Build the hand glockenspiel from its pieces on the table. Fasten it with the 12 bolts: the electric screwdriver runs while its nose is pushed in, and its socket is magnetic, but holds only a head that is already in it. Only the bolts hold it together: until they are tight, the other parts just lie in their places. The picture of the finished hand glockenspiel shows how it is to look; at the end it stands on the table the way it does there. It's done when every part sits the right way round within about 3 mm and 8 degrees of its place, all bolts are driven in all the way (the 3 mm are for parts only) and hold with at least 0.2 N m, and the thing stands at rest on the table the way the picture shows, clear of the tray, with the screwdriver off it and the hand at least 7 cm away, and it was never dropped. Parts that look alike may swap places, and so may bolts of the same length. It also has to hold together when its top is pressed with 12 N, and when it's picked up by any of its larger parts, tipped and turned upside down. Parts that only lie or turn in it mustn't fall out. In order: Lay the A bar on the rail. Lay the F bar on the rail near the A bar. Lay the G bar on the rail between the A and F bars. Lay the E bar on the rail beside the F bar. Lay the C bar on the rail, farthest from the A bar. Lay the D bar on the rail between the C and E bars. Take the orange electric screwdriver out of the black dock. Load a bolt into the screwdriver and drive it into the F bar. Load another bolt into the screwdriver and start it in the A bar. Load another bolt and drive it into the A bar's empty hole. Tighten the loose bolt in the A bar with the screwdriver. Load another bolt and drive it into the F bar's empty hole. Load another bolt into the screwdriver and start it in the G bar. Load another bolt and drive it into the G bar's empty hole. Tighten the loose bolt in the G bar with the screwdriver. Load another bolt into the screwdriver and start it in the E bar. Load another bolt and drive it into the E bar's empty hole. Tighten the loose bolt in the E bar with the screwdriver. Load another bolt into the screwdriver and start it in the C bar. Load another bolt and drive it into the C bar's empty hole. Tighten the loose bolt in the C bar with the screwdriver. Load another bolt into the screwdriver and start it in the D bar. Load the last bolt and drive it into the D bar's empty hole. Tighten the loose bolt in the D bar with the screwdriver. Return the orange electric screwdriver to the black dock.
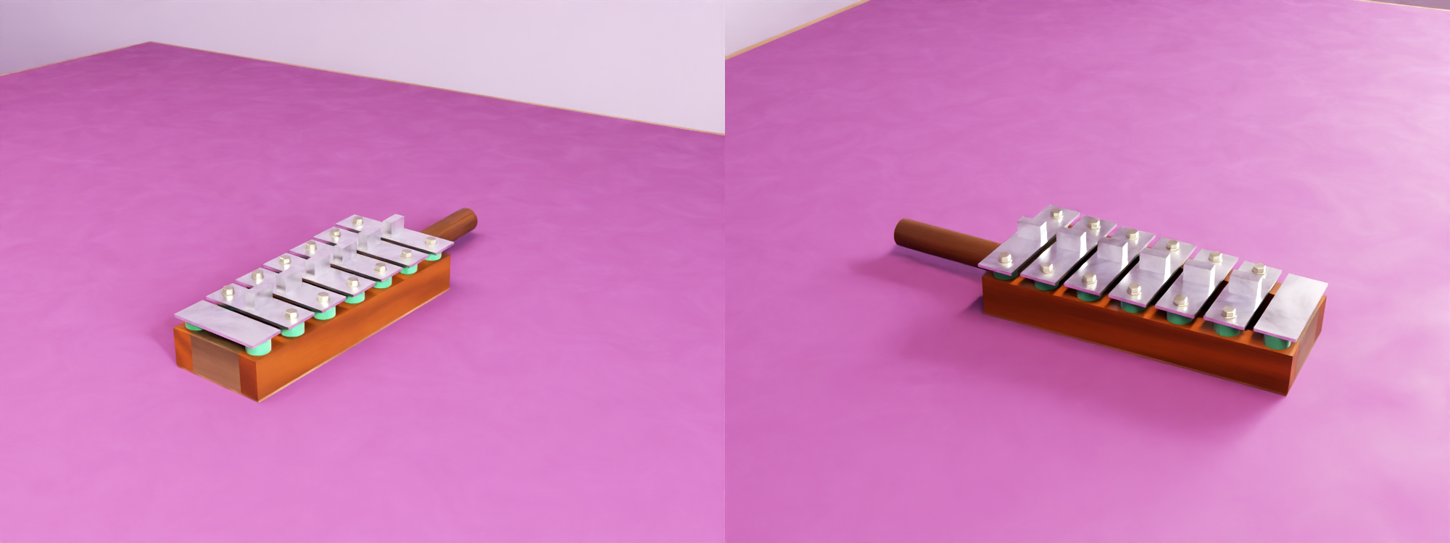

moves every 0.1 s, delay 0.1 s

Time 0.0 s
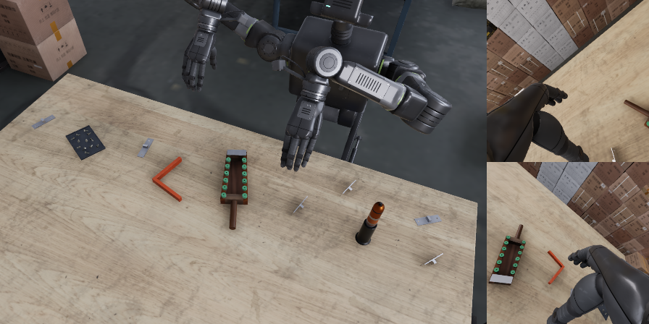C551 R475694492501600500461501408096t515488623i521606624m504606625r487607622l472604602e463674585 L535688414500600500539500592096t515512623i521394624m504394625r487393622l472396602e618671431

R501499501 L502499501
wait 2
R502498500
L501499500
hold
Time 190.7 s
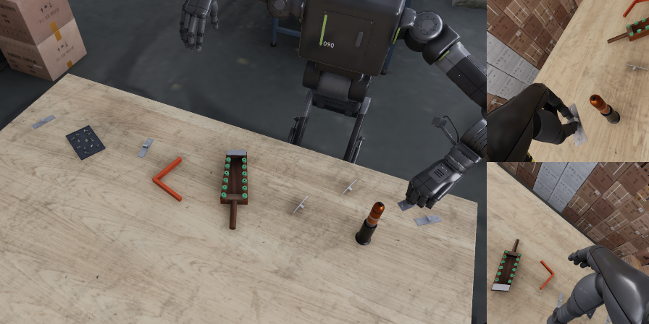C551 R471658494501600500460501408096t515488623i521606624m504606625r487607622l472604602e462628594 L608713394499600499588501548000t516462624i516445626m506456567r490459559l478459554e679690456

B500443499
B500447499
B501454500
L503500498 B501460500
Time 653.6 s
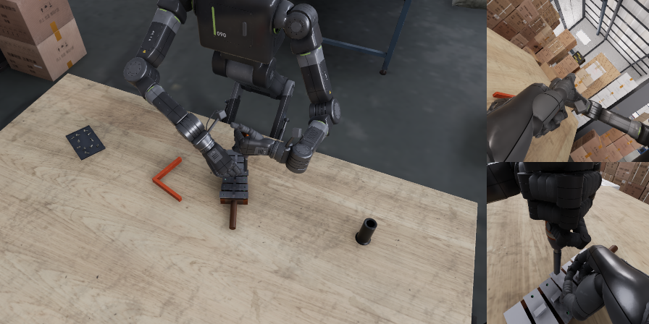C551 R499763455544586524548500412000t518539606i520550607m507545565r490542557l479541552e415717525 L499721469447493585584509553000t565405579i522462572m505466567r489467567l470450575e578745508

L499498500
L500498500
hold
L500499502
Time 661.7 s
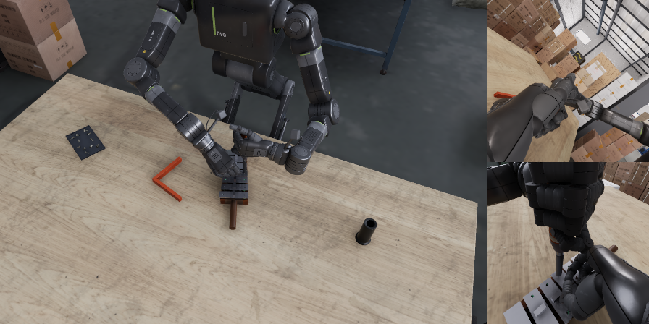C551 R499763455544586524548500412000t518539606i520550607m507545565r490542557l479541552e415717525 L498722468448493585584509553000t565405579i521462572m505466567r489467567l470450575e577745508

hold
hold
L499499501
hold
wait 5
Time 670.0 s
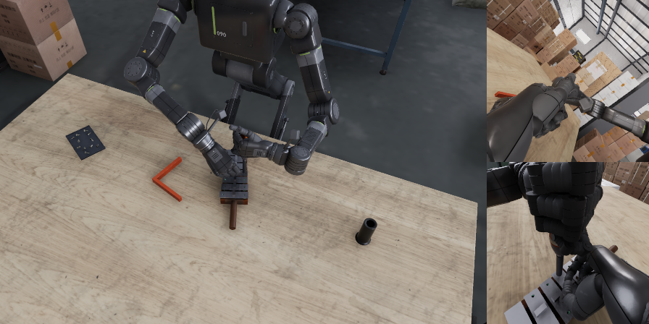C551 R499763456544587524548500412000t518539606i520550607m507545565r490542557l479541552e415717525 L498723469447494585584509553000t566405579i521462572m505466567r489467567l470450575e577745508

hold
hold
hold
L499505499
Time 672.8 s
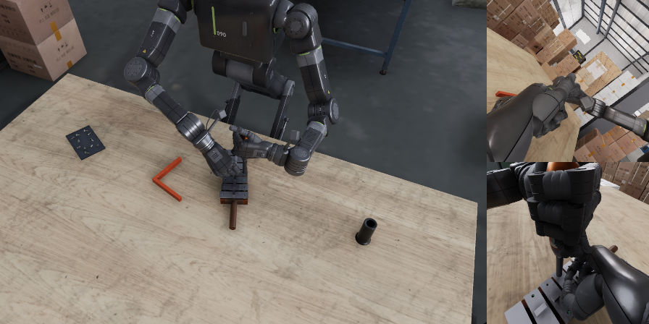C551 R499763456544587524548500412000t518539606i520550607m507545565r490542557l479541552e415717525 L498724469447495585584510553000t566405579i522462572m505466568r489467567l470450575e577746509

hold
L500502500
L500499499
L500496499
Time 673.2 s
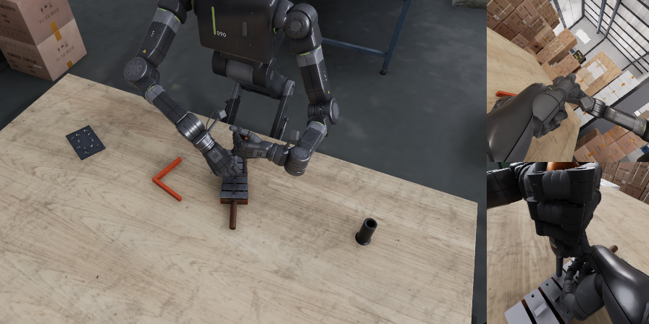C551 R499763456544587524548500412000t518539606i520550607m507545565r490542557l479541552e415717525 L498724468448494585584509553000t566405579i521462572m505466568r489467567l470450575e577746508

R500500500 L500495499r500499496e503498499
R500501500 L500496500
R500502500
R499503500
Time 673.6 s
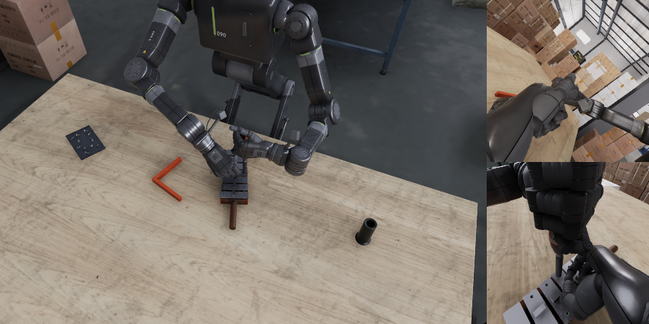C551 R499763455544587525548500412000t518539606i520550607m507545565r490542557l479541552e416718525 L498723468448493585584509553000t566405579i521462572m505466567r489467567l470450575e578745508

R499503500
R499502501
hold
hold
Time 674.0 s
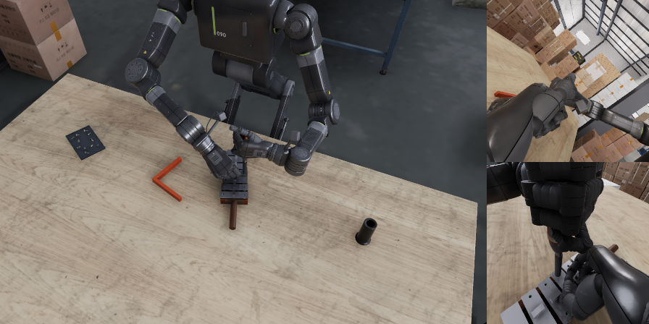C551 R499764455544586524548500412000t518539605i520550607m507545565r490542557l479541552e416718525 L498723468448492585584509553000t566405579i521462572m505466567r489467566l470450575e577745508

hold
hold
hold
Lm500499496
hold
hold
Li500500497
R499501501
R499502501
hold
hold
hold
hold
hold
hold
hold
R499502502
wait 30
Li500500496
hold
hold
hold
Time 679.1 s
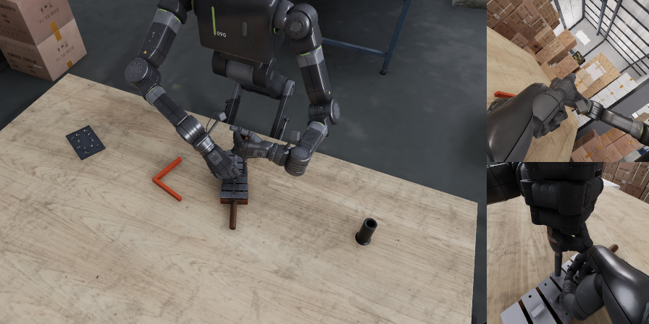C551 R499764455544586524548500412000t518539605i520550607m507545565r490542557l479541552e416718525 L498723468448492585584509553000t566405579i521463572m505466567r489467566l470450575e577745508

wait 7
L499496501
L499493501
L499488502
L499486502
L499488501
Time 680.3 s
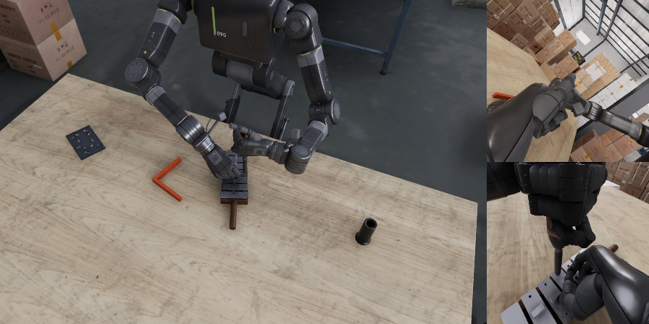C551 R499764455544586524548500412000t518539605i520550607m507545565r490542557l479541552e416718525 L498719468448493585584509553000t566405579i521463572m505466567r489467566l470450575e578745507

L499492501
L499495501
hold
hold
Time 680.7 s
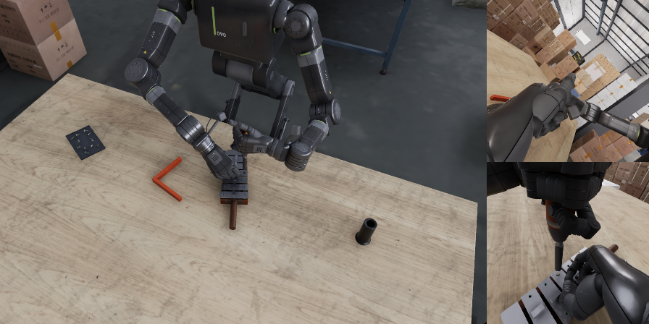C551 R499764455544586524548500412000t518539605i520550607m507545565r490542557l479541552e416718525 L498718468447493585584509553000t566405579i521463572m505466567r489467566l470450575e578744507

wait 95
R499501501
R499499501
R497495501
R491490503500502500500
R482487505500505501500i500497498
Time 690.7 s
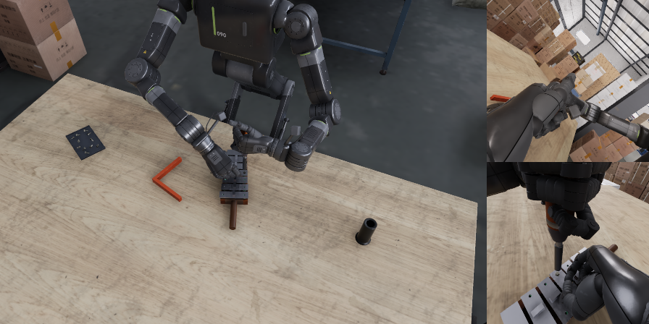C551 R498763455544587524548500412000t518539606i520550607m507545565r490542557l479541552e414717525 L498718468448492585584509553000t566405579i521463572m505466567r489467566l470450575e578744507

R471489510499509501500t500501499i500501499m500499503r500500502l500500502
R461493514499513501500t500497500i499506500m499500506r500500504l501498505e463495522
R451497516500515502500t500495501i499509501r500499504l500499504
R445497517500517502500i499507501m500500503r500498506
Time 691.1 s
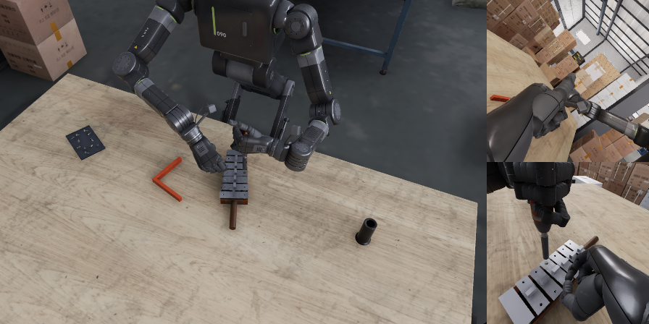C551 R483760459545588516532501405000t518537606i519556607m506545570r490542561l479540556e400715534 L498717468447493585584509553000t566405579i521463572m505466567r489467566l470450575e578744507

R443496517500517502500m500500502r500498504l500500502
R443496518500517502500m500500502r500499503
R445496518500517502500m500500502r500500502l500500502
R445497519500517502500m500500502
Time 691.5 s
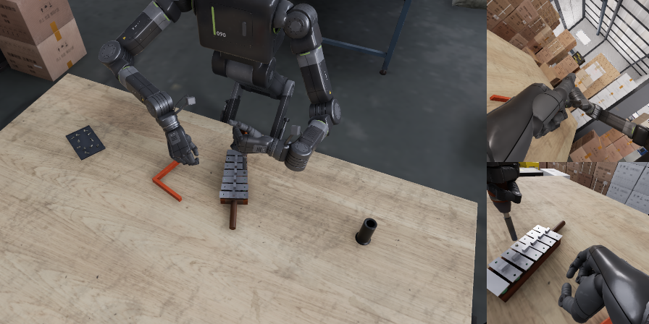C551 R460759465545589504508501400003t518534606i518560608m506544572r490540565l479540558e386715550 L498718468447492585584509553000t566405579i521463572m505466567r489467566l470450575e578744507

R446497519500517502500l500500501e476492539
R446499520500518503500m500499501
R445499519500518503500m500499501
R444501518500517502500
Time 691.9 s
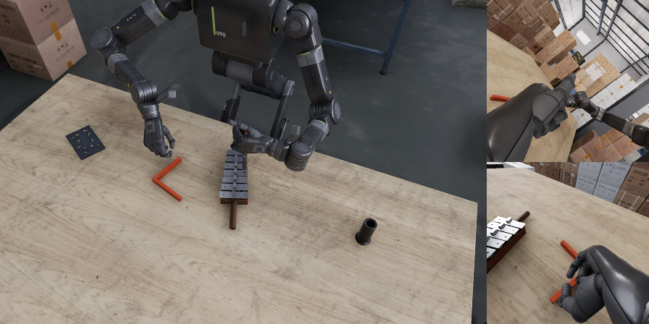C551 R437758472542590493483500401002t518534606i518560608m506544574r490540566l478540559e378712567 L498717468447493585584509553000t566405579i521463572m505466567r489467566l470450575e578744507

R443503518500517502500
R445505518500517502500e489488535
R446504517500517503500
R444502516500518503500
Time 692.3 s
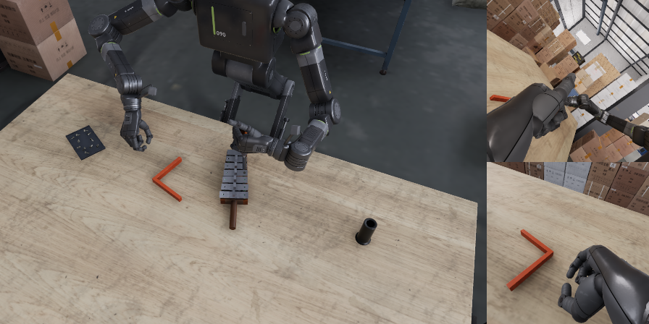C551 R414760479537592483460499408002t518534606i518560608m506543574r490540566l478540559e373707581 L498717468447493585584509553000t566405579i521463572m505466567r489467566l470450575e578744507

R444503518500518503500
R446503519500518502500 L501499501
R447505519500518502500
R448506518500518503500e497488520
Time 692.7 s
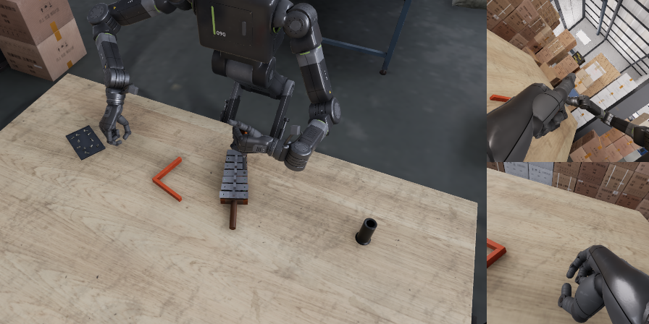C551 R391762486529592475438498422002t518534606i518560608m506543574r490540566l478540559e371703593 L498718468447493585584509553000t566405579i521463572m505466567r489467566l470450575e578744507

R448505517500517503500
R447504515500517503500
R446504512499518502500
R447506511500518502500
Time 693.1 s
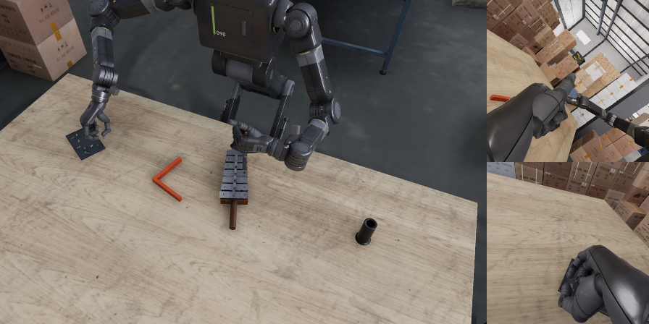C551 R369764492518593469421495439002t518534606i518560608m506543574r490540566l478540559e371699598 L498717468447493585584509553000t566405579i521463572m505466567r489467566l470450575e578744507

R453510512500517503500
R462515513500515503500
R472518511500512502500
R482517507500508501500
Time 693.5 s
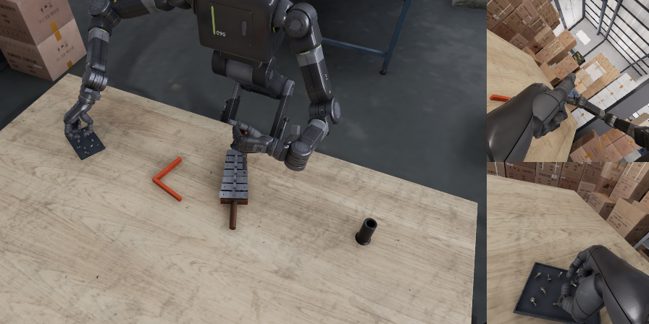C551 R352770497509594466410493457002t518534606i518560608m506543574r490540566l478540559e371701599 L498717468447493585584509553000t566405579i521463572m505466567r489467566l470450575e578744507

R491513504500504501500
R497508502
R500502501
hold
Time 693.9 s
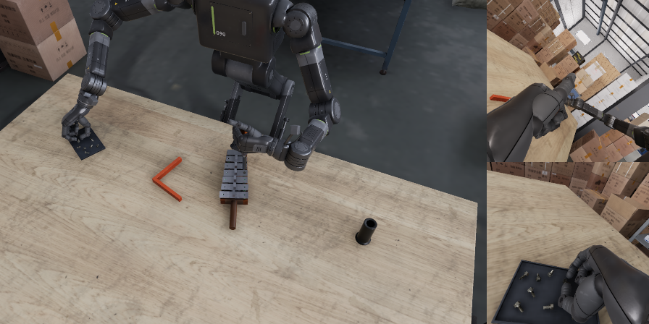C551 R349774498507594465409492460002t518534606i518560608m506543574r490540566l478540559e372703599 L498717468447493585584509553000t566405579i521463572m505466567r489467566l470450575e578744507

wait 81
R499500500500501500500
R499502500500501501500
R499504500e499501498
R500505501
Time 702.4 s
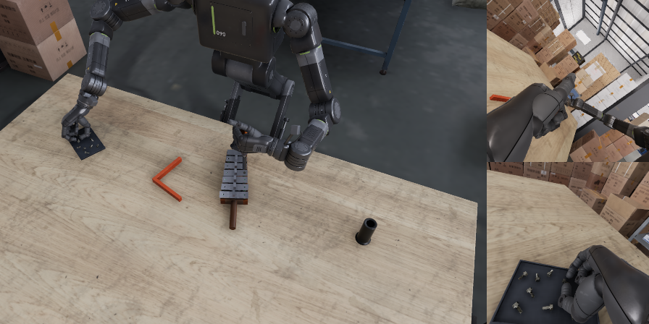C551 R349775498506594466408492461002t518534606i518560608m506543574r490540566l478540559e372704598 L498718468448493585584509553000t566405579i521463572m505466567r489467566l470450575e578744507

R500504500499501500500
R501502500
R501502500500500500500
hold
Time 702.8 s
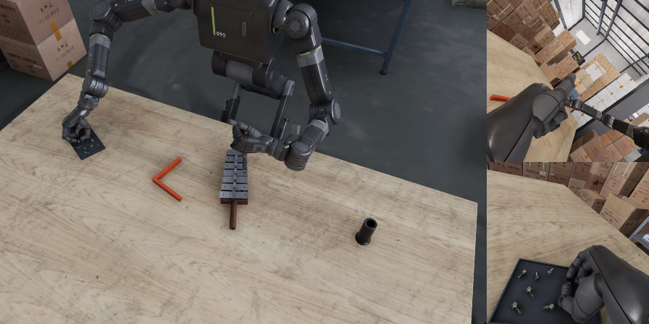C551 R349776498506593465408491462001t518535606i518560608m506543574r490540566l478540559e372704598 L498717468448493585584509553000t566405579i521463572m505466567r489467566l470450575e578744507

Rt499499501
Rt499502501i500496500
Rt499503501i500495500
Rt500503501i501495500
Rt500502501i501495500
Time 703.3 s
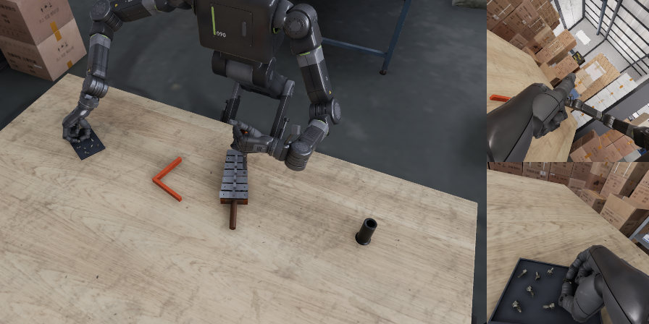C551 R349776498506593465408491461000t518538606i519555608m506543574r490540566l478540559e372704598 L498717468447493585584509553000t566405579i521463572m505466567r489467566l470450575e578744507

Ri501495499
Rt499501500
Rt500499500i500499499
Rt500501499i500497498m500500498r500500498l501500499
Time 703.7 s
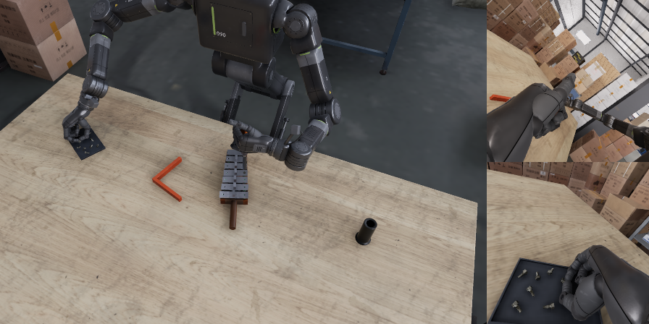C551 R349776498506593465408491461000t518538606i519553608m506543574r490540566l478540559e372704598 L498717468447493585584509553000t566405579i521463572m505466567r489467566l470450575e578744507

Rt500502499i500496498m500500497r500500497l501500497 L500499500
Rt500503499m500500497
Rm500500497r500500497
Rm500500497r500500497l500500498
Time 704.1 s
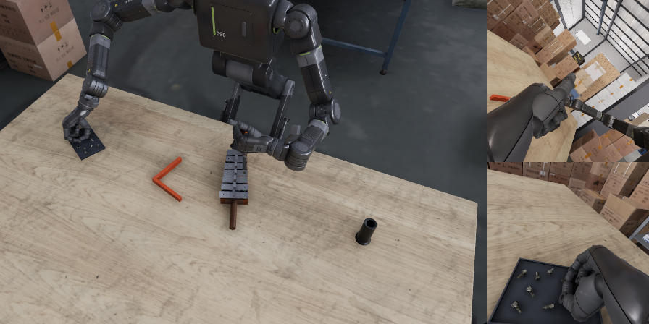C551 R349776498506593465408491461000t518538606i519552608m507543570r490540563l479540556e372704598 L498717468447493585584509553000t566405579i521463572m505466567r489467566l470450575e578744507

Rm500500497l500500498
R501499501m500500497r500500497l500500498
R501497501m500500497l500501498
R501495501m500500497r500501498
R500492500m500501498r500501498
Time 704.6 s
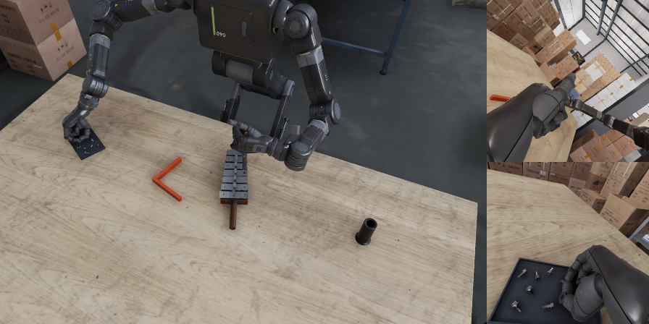C551 R349776498506593465408492461000t518538606i519552608m507544566r490540559l479540553e372704598 L498718468447493585584509553000t566405579i521463572m505466567r489467566l470450575e578744507

R500492500l500501499
R501493500m500501499r500501499
hold
Rr499501499
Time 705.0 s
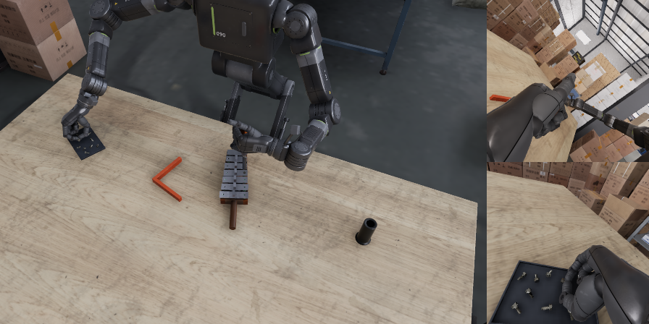C551 R349773498506593465408492461000t518538606i519552608m507545565r490541558l478541552e371703599 L498717468447493585584509553000t566405579i521463572m505466567r489467566l470450575e578744507

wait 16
Rt500504498
hold
hold
hold
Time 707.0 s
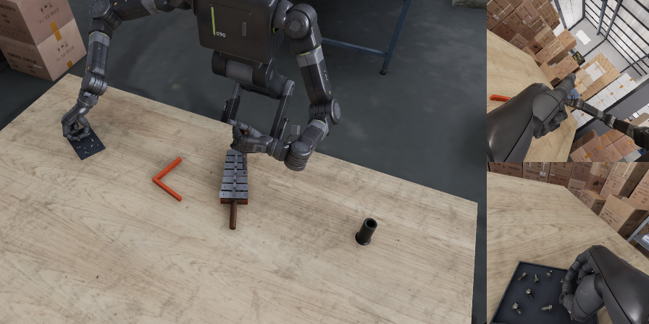C551 R349773498506593465408492461000t518538606i519552608m507545564r490542557l478542552e371703599 L498717468447493585584509553000t566405579i521463572m505466567r489467566l470450575e578744507

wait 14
R502496500 L499495498
R504491500499499499500 L497489495500499500500
R508485497498497497500 L493478490
R514481495497495494500 L488468485499498500500
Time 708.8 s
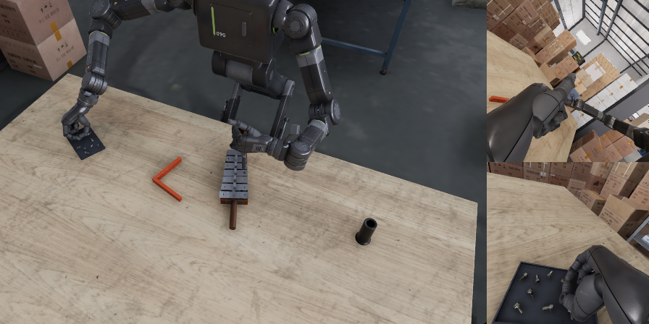C551 R350771498507593464408492461000t518538606i519552608m507545564r490542557l478542552e371701600 L497715467447492584584508554000t566405579i521463572m505466567r489467566l470450575e577743504

R523477491495493491500 L484461479499497500500
R529474489494491488500 L482459474500497500500
R533473488493489487500 L479465471500497500500m500499496
R535474488492488486500 L475471467500496500500
